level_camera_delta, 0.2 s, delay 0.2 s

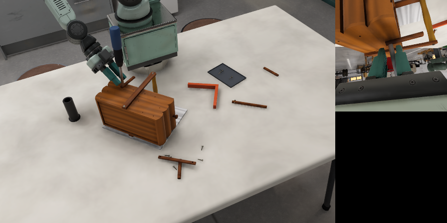R -234 732 917, 61 68 -40, 55 0 83, 22. Camera 920, -5 70 71, 100 8 0

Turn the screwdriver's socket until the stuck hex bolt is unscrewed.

R500500500500500500478
